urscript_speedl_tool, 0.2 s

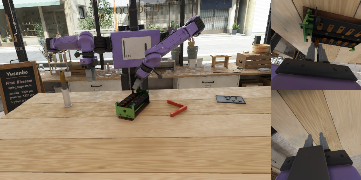R -261 292 1005, 1 100 0, -37 1 -93, 26. L -16 357 1016, -46 86 23, -45 0 -89, 14. Base. Camera 475, -2 35 94, 100 6 0

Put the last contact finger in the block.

speedl(in_tool([0.000, 0.000, 0.000, 0.00, 0.00, 0.00]), a=5) # right
rq_move(183) # right
speedl(in_tool([0.010, -0.003, 0.022, 0.00, 0.02, 0.00]), a=5) # left
rq_move(224) # left
set_base([0.000, 0.000, 0.00])
